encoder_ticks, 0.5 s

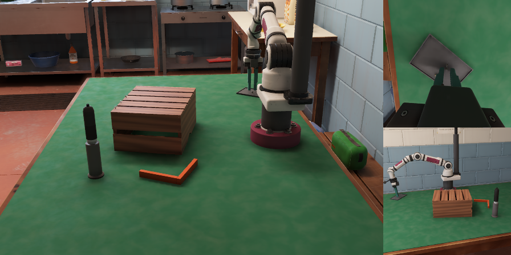R joints 91 64 58 -20 75 158, -6 -510 787, 1 11 -99, 100 -1 1, 15. Camera 329 1348 1376, -3 -92 -39, -100 4 -2
3084,2780,2709,1816,2896,3850,15

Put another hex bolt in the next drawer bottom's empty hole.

3084,2784,2727,1825,2859,3859,15
